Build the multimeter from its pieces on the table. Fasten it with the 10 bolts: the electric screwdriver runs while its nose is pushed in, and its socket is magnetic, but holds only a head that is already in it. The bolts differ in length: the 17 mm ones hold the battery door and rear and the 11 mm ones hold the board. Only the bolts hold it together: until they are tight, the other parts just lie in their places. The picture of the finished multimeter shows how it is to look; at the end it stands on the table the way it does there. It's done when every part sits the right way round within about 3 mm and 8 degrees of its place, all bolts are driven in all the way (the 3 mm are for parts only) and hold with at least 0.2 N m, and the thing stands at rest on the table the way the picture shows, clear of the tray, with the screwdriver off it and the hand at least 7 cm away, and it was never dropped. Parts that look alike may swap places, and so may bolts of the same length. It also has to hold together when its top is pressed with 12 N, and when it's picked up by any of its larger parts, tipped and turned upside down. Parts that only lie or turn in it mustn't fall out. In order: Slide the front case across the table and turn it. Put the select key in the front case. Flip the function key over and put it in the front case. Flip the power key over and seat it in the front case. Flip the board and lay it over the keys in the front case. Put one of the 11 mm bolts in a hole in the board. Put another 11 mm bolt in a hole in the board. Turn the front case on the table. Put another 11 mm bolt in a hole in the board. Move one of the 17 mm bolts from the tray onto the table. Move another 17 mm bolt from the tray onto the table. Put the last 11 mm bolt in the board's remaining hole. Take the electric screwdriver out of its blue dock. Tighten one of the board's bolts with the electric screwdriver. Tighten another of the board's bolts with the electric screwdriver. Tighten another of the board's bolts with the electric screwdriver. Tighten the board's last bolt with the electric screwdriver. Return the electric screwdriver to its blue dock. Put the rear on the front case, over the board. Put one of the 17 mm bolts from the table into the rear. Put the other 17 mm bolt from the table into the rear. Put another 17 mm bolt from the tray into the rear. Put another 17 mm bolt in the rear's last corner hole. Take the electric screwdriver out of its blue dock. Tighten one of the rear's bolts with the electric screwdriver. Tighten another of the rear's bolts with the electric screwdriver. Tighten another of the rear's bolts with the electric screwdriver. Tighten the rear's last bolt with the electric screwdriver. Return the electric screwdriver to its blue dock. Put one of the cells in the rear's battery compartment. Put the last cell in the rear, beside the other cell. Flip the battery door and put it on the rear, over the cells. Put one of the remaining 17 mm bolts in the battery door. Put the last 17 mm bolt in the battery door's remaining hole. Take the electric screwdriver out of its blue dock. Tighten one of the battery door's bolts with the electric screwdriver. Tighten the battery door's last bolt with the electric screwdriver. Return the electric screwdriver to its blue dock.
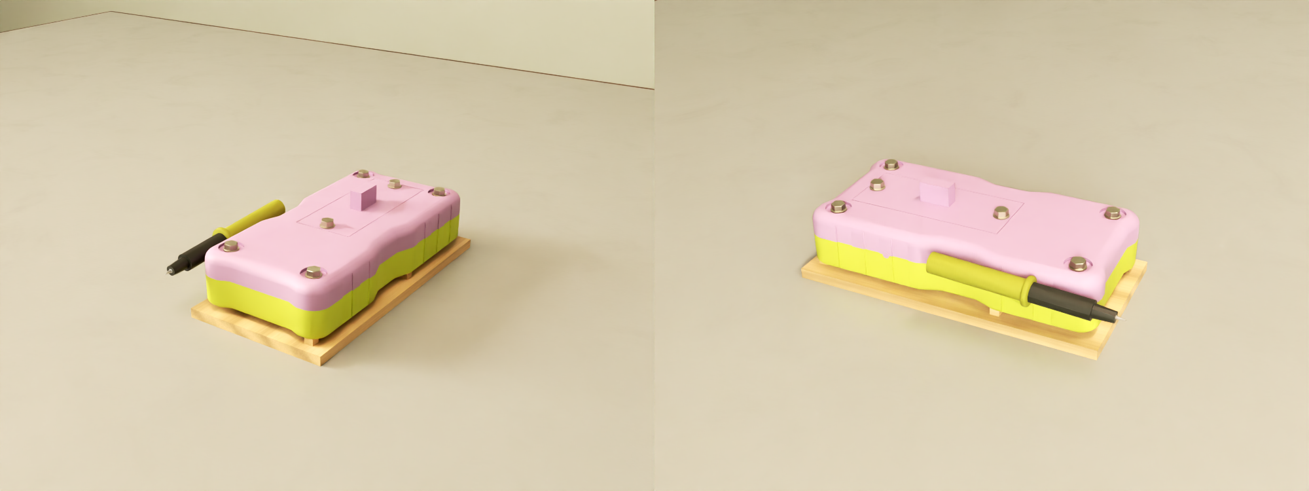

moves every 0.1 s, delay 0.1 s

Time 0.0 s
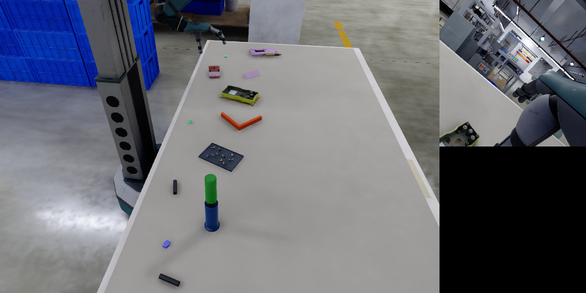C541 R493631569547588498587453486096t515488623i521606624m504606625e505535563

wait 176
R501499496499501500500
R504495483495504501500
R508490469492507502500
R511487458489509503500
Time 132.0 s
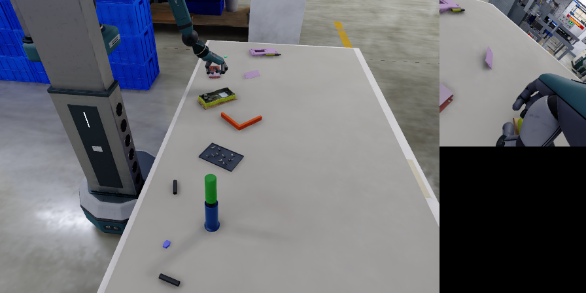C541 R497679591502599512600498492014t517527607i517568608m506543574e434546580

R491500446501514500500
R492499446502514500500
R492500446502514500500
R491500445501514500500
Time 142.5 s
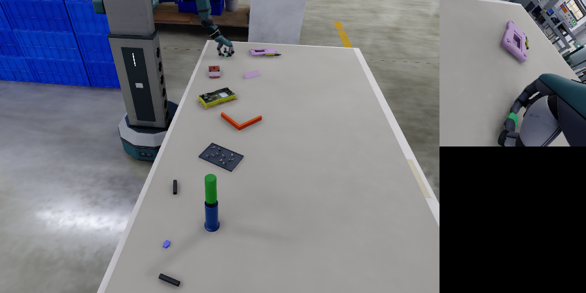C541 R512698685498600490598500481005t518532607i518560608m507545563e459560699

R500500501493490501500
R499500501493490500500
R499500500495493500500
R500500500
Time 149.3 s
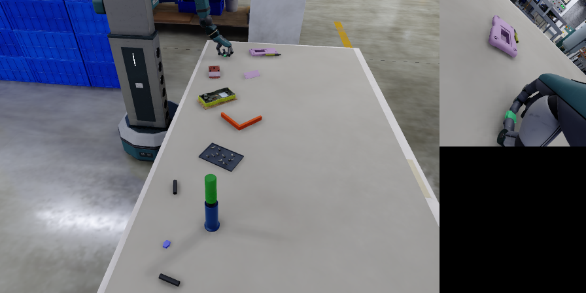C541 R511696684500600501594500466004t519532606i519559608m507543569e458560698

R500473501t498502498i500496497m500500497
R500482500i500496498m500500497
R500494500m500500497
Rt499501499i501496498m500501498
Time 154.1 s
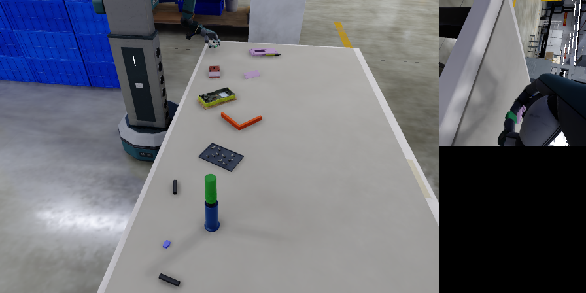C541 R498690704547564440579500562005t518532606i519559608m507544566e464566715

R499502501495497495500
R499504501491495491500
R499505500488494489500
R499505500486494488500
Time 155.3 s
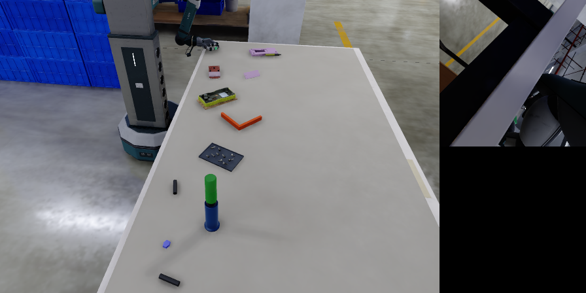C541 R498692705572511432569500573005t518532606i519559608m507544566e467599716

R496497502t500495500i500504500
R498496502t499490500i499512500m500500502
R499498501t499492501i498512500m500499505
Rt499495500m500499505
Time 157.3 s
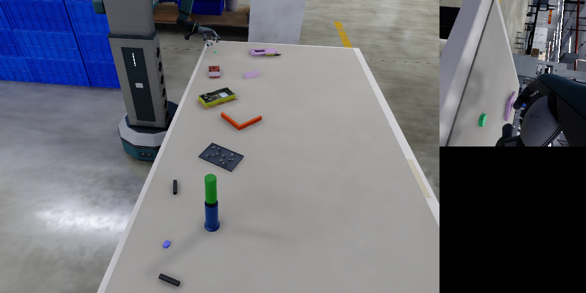C541 R496685706553562442580488559017t517524606i517570607m507544574e465566715

R501497499514509510500t500501500
R501497499514509510500t500502500i500498500m500500499
R501496499513510510500t500505499i500496499m500500497
R501496499513510509500t501506498i501495498
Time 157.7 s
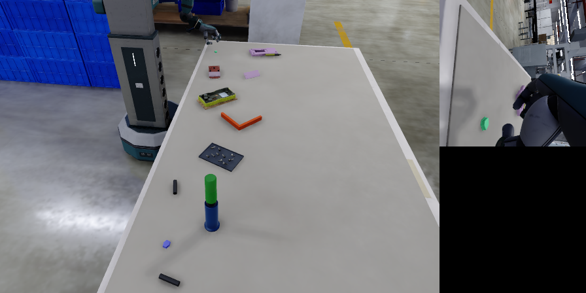C541 R496685706536579451588488546016t517525606i517569607m507544574e461556714

R501496499513511509500t500499500i500500501m500500501
R501497499513511510500t500497501
R502497498512511510500t500497501
R502498498510510508500i500501500
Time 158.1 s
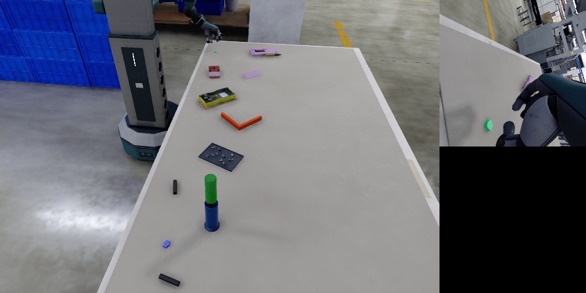C541 R495684706518591463595493530013t517527606i517567608m507544574e457548713

R501498499508509507500
R500499500505506505500
hold
hold
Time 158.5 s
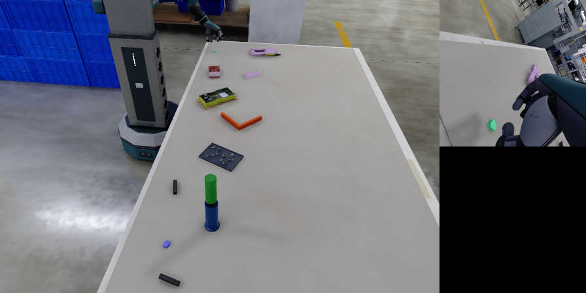C541 R495684706505596473598500518015t517526606i517568608m507544574e454544713

hold
hold
hold
R500500500500500500500
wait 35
R501500505
R503500517502498500500
R505500531503496500500
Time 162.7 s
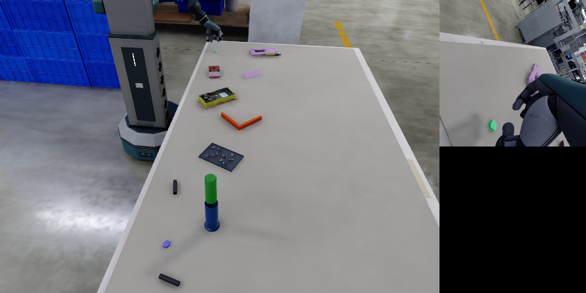C541 R495684706505596473598500518015t517526606i517568608m507544574e454544713

R507500542504495500500
R508500548505494501500
R509500550505494501500
R510499551505494501500
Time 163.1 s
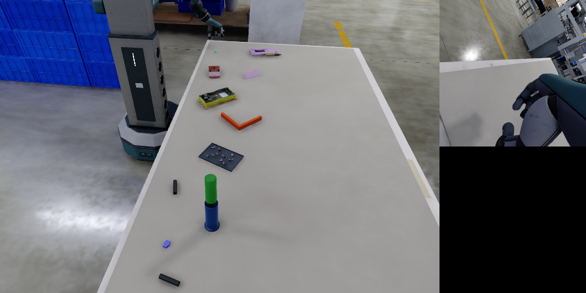C541 R498684722506598479597500524015t517526606i517568608m507544574e455544723

R509499551505495501500
R509499552505495501500
R508500552505495501500
R508500552505495502500
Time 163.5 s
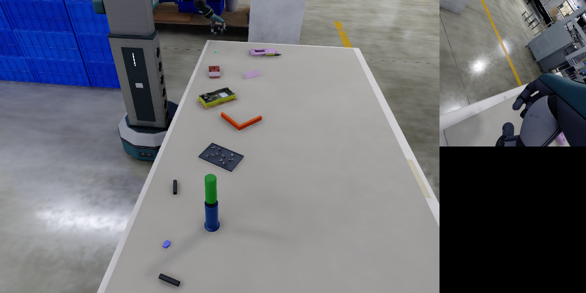C541 R502684742505599486595499532015t517526606i517568608m507544574e455545734

R508500552505496502500
R508499552505496502500
R508499552505497502500
R508499550504497502500
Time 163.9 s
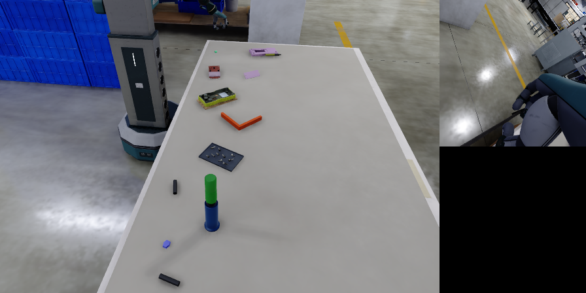C541 R506684763503600493593500538015t517526606i517568608m507544574e454547745

R507500547504497502500
R506500538503498502500
R503499521
R501499507501500500500
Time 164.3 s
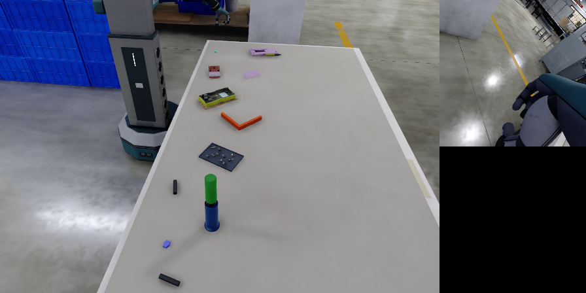C541 R510684782500600498591501541015t517526606i517568608m507544574e453549754

hold
R499500501
hold
B496500500
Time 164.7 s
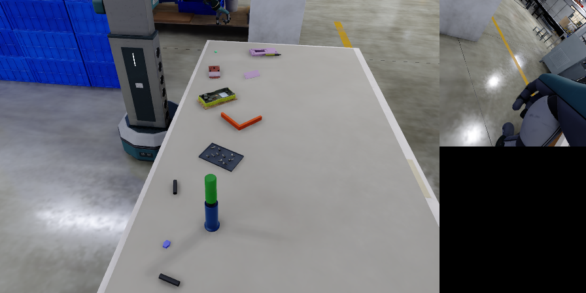C541 R510683783500600499591501541015t517526606i517568608m507544574e453550755

B487500500
B475500500
B463500500
B453500500
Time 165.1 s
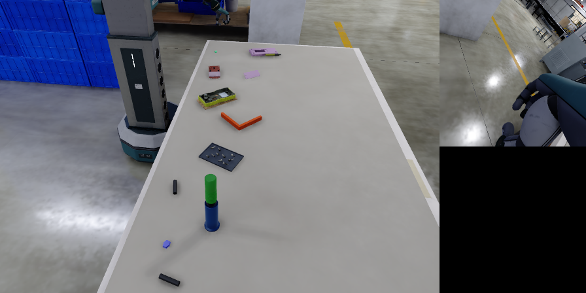C541 R509683779500600498591501541015t517526606i517568608m507544574e452550750

B445500500
B439500499
R500500499 B434500499
B431500499
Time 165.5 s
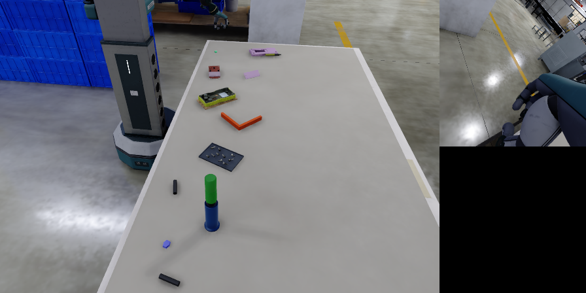C541 R506683757500600499591500541015t517526606i517568608m507544574e449550728

R500500500 B430500500
B432500500
B436500500
B442500500
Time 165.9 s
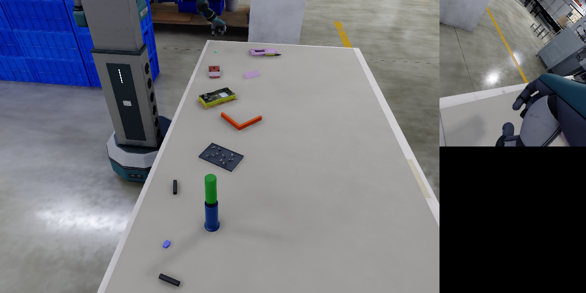C541 R502683732500600499591500541015t517526606i517568608m507544574e444550700

B449500500
B458500500
B469500499
B480500499
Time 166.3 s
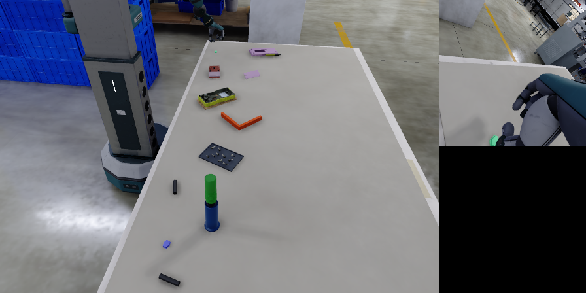C541 R498683707500600499591500541015t517526606i517568608m507544574e441550679

hold
hold
hold
hold
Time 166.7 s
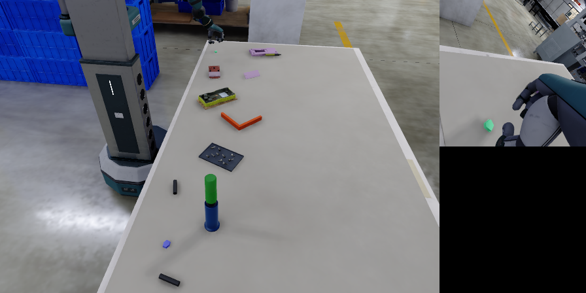C541 R498683701500600499591500541015t517526606i517568608m507544574e440550673

hold
hold
hold
hold
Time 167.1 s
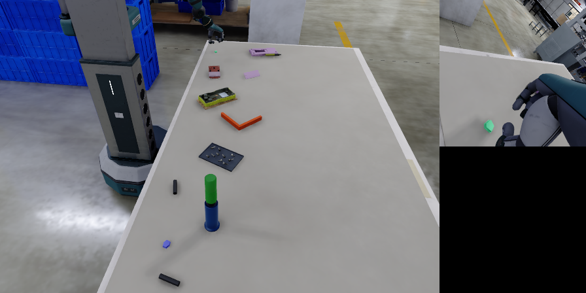C541 R498683702500600499591500541015t517526606i517568608m507544574e440550673

hold
hold
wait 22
R499504500
R498513501
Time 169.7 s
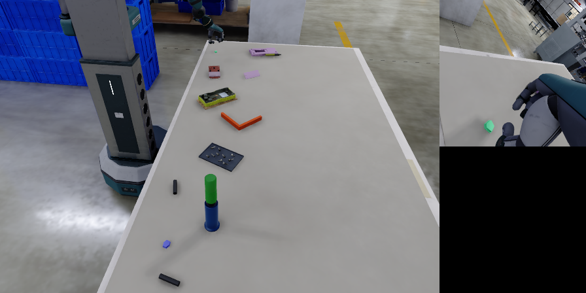C541 R498683702500600499591500541015t517526606i517568608m507544574e440550673

R498523503501501500500
R498529503
R497529503501501501500
R498522502
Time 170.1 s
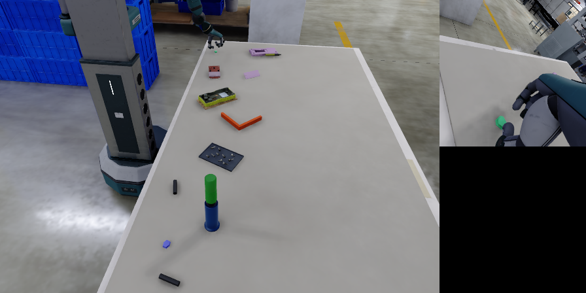C541 R497693703500600500592500540015t517526606i517568608m507544574e443557675

R499515500
R500507500
R500502500
Rt500503500i500497500
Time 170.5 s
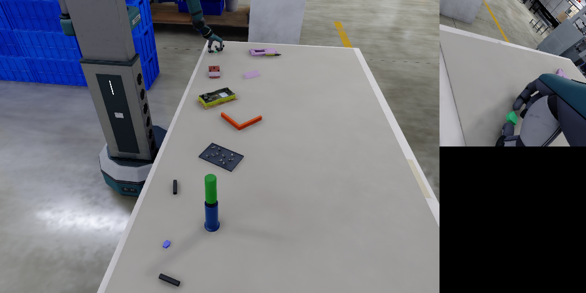C541 R497698703499600500592501540015t517526606i517567607m507544574e445562676

Rt500505500i500495500
hold
Ri500495500
Rt500502500i500496500
Ri500496500
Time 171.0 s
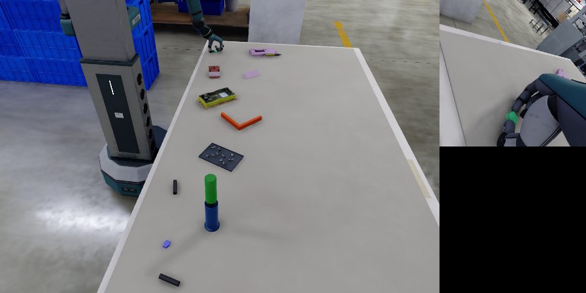C541 R497698703499600500592501540007t517531606i518562607m507544574e445562676

Rt500502500i500496500
Rt500501500i500500501
Rt501502499i501498499m500500499
Rt501505497i501495497m500500497
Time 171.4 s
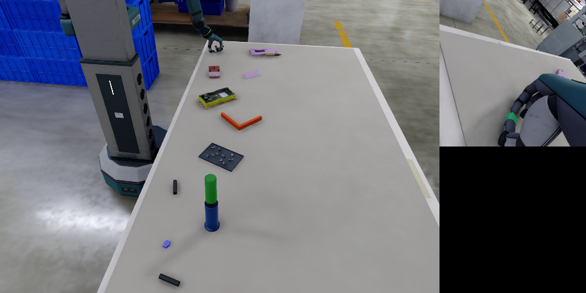C541 R497698703499600500592501540005t517532607i518560608m507544574e445562676

Rt501507496i501492496
Rm500500497
Rt501508496i502491496m500500497
Rm500500497
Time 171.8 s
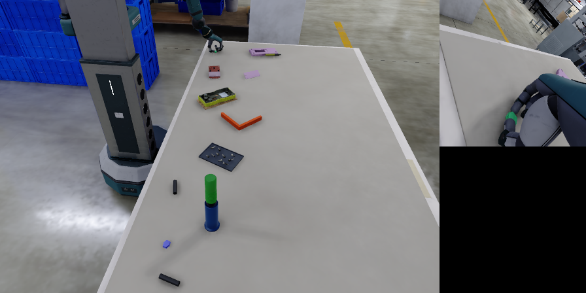C541 R497698703499600500592501540004t517532606i518560608m507544571e445562676

Rm500500497
Rm500500497
Rm500500497
Rm500500497
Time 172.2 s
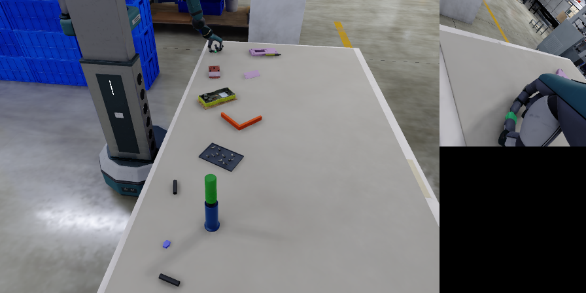C541 R497698703499600500592501540004t517533606i519560608m507544567e445562676

Rm500500497
Rm500501498
hold
R500496500500499499500t501506497i501493496m500501499
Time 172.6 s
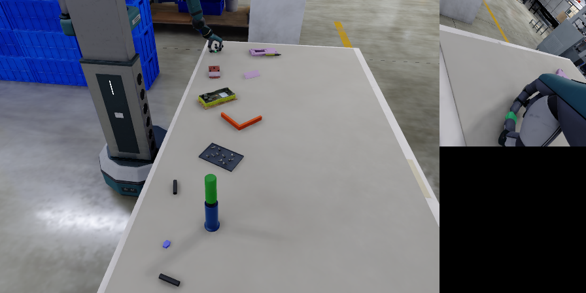C541 R497698703499600500592501540005t517533606i519560608m507544563e445562676

R500491500499497499500t501505498i501494497
R500490500496493498500t501504498i500494497
R500492501493489496500i500495497
R500495501492486495500t500503498i500495498
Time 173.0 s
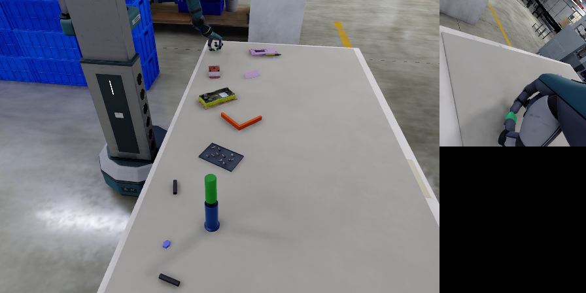C541 R497695703502600496589500546005t518532607i518560608m507545562e444560676

R500496501491485494500i501496498m500500501
R500497500491485494500m500499501
R499498500492485493500m500499502
R499499501492486491500t500502499
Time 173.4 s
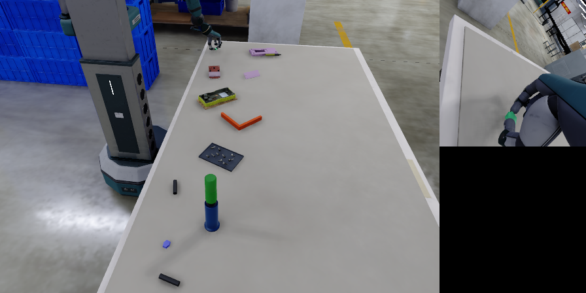C541 R497694703513598485577500563005t518533607i518560608m507545563e443559677

R499499501492486491500
R499499500492486491500m500500501
R499499500492486490500
R499500500492487490500
